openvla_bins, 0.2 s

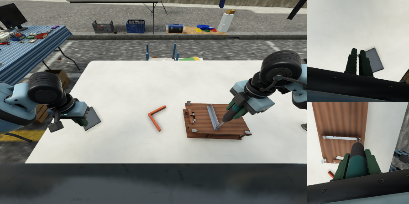R 326 40 447, 2 61 79, 25 77 -59, 33. L -300 91 470, 0 62 78, -100 0 0, 7. Base. Camera 608, 0 -62 -78

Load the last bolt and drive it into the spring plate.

128 125 124 128 129 129 0 128 128 128 128 128 128 20 128 128 128
